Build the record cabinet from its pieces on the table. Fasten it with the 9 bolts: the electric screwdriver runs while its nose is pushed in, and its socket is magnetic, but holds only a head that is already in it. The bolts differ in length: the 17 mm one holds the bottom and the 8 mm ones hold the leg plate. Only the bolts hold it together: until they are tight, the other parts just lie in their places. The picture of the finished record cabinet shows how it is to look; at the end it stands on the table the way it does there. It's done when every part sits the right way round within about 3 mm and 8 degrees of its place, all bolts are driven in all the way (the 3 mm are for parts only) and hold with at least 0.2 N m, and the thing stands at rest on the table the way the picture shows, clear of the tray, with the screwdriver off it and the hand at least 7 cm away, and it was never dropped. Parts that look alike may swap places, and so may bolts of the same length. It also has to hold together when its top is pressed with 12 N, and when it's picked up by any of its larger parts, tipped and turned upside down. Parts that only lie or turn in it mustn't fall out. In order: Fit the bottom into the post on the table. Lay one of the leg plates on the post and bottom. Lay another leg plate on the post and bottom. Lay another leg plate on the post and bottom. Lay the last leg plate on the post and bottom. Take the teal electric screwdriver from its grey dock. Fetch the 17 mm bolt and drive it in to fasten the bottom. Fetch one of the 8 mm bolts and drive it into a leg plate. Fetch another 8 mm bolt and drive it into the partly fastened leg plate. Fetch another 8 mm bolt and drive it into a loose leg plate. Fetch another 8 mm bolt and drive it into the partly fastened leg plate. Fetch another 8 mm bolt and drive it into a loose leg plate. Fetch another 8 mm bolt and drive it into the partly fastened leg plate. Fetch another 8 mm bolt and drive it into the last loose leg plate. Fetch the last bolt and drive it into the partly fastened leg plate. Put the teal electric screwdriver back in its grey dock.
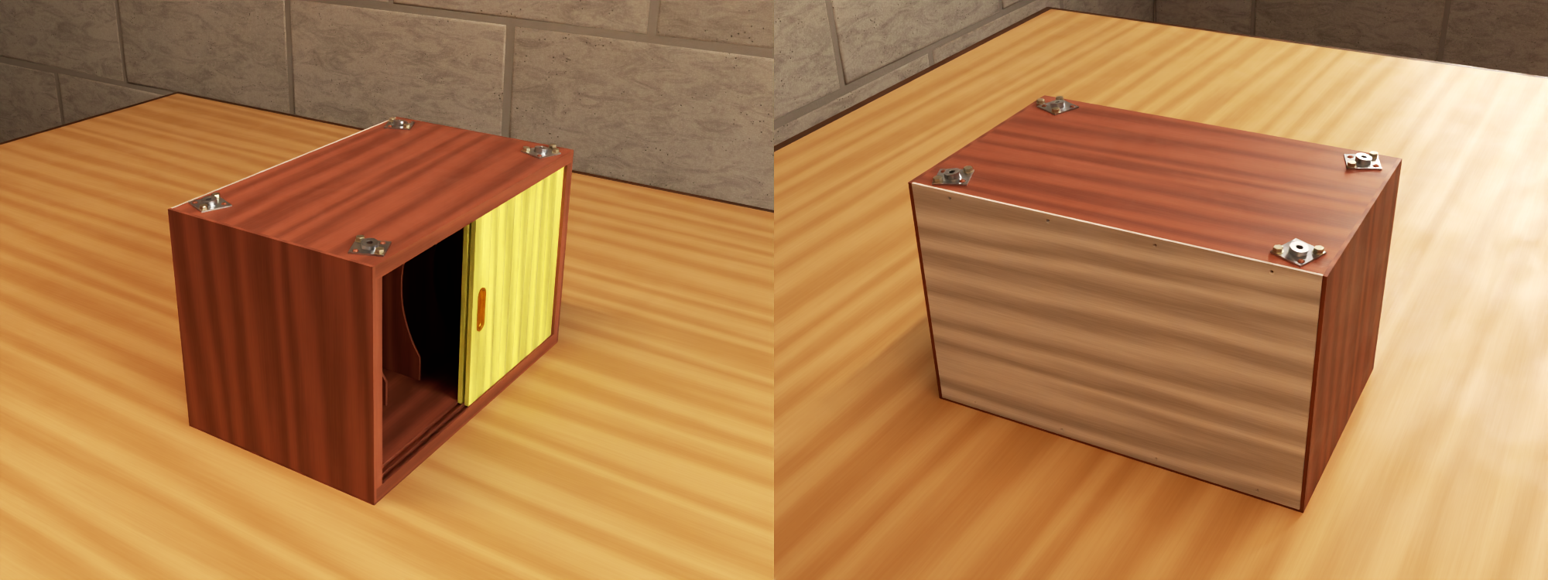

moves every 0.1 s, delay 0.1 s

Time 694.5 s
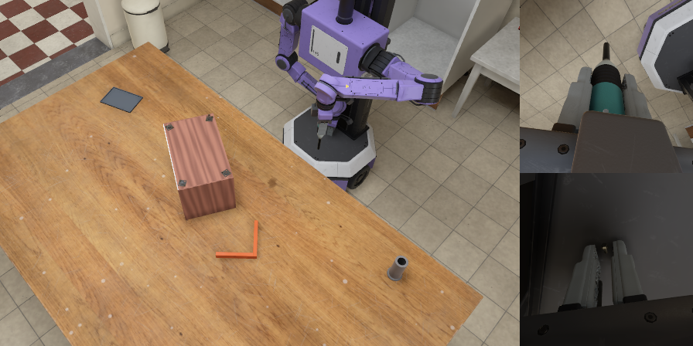C554 R593967654497600502468501405016e532876695 L557828537500600500501500600031e641774535

hold
hold
hold
hold
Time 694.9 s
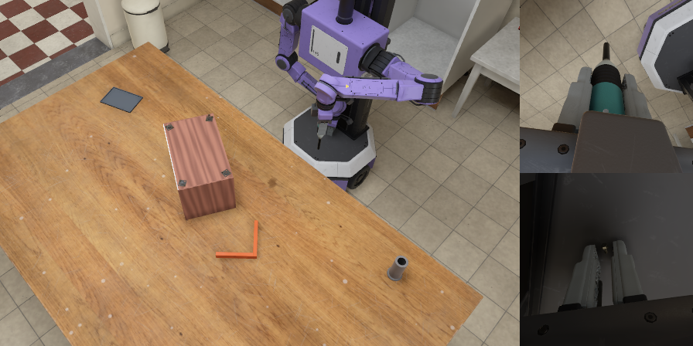C554 R593967654497600502468501405016e532876695 L557828537500600500501500600031e641774535

hold
hold
hold
hold
